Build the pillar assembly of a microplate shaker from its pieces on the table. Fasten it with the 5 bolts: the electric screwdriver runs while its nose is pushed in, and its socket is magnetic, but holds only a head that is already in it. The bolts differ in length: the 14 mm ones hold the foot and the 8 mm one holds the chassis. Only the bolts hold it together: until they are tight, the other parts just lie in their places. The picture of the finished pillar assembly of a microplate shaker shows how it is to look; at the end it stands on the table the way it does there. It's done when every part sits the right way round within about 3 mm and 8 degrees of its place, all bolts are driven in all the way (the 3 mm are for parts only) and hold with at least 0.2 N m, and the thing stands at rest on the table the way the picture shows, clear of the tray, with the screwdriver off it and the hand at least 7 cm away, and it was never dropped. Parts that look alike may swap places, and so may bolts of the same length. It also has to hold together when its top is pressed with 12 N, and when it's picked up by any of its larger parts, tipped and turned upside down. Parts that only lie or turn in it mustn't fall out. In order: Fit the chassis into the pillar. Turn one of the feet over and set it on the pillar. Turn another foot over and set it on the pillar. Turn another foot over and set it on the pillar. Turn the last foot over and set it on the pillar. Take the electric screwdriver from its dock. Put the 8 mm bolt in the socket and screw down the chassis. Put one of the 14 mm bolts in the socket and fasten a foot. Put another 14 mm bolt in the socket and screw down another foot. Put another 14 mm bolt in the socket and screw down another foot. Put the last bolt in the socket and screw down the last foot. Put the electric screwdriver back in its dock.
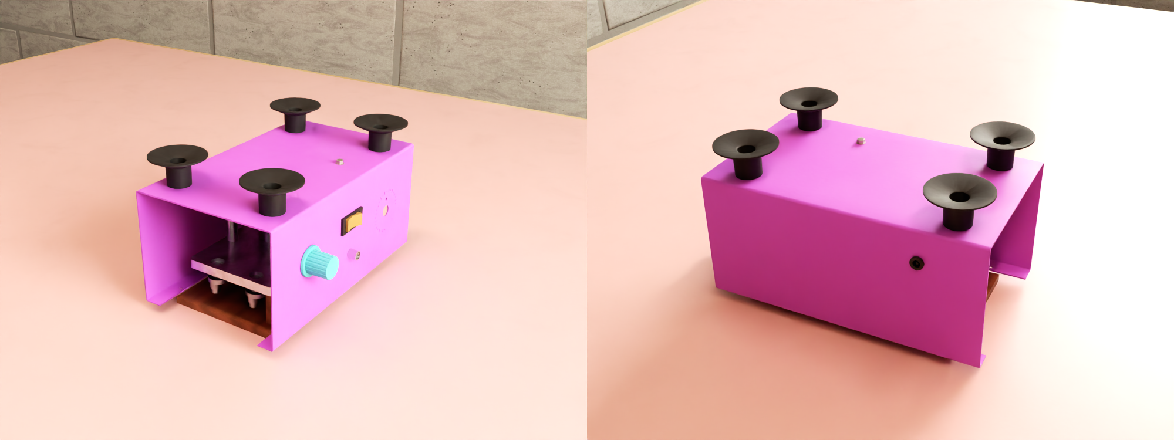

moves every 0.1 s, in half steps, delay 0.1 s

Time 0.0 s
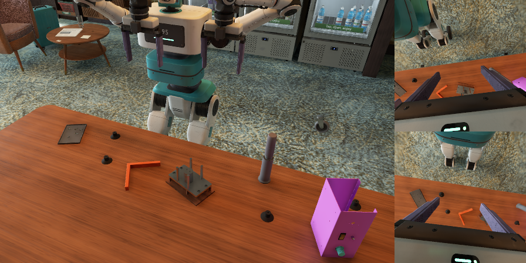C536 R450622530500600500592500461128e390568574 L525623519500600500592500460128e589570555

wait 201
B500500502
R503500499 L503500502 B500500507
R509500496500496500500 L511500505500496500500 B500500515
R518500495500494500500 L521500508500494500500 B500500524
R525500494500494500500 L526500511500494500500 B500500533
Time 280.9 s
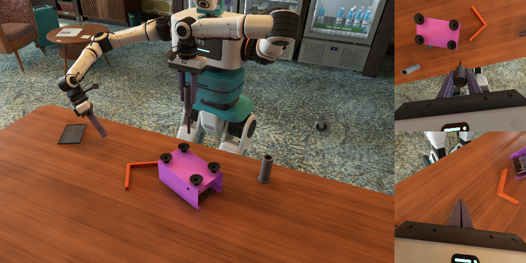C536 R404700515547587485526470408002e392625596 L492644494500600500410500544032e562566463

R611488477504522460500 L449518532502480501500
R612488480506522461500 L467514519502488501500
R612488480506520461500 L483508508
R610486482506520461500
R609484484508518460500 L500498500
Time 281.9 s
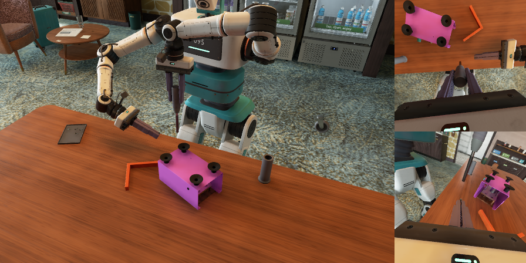C536 R464693506587539471474488404002e396639595 L482648501500600500405500532032e547564467

R576488488509508470500
R549490490506504480500
R525494494502502489500
hold
hold
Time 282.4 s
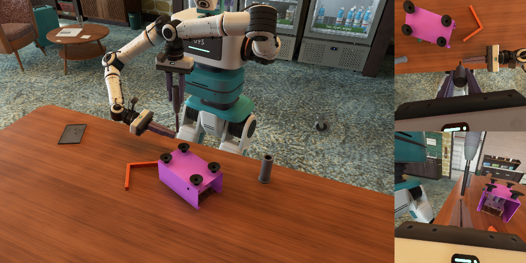C536 R479691503592523469468500405002e401648593 L482648501500600500405500532032e547564467

hold
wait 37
L500498500500502500500
L499498502500530500500
L495498504500568500500
L494500506500596500500
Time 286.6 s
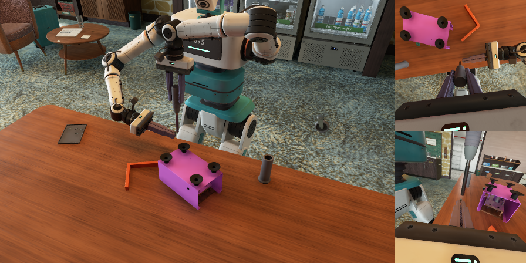C536 R479691503592523469468500405002e401648593 L482648501500600500412500547032e547565466

L492500505500608500500
L492498505500614500500
L492498505500614500500e488528490
L492498505502610501500
L493498503500604500500
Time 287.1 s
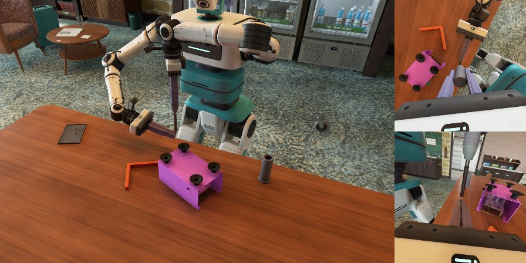C536 R479691503592523469468500405002e401648593 L480648503500600500495500600032e543574463

L496498502500580500500
L496498502500552500500
L499498502500528500500
L499500502
hold
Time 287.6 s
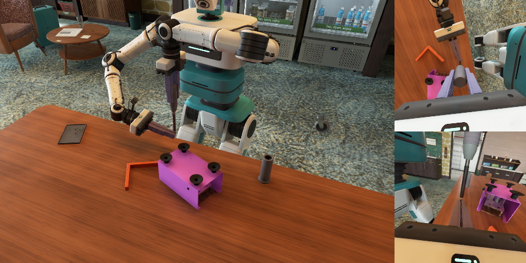C536 R479691503592523469468500405002e401648593 L479648503500600500548500588032e541579461

hold
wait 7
L500500500
L501504498
L501508498
L499506497
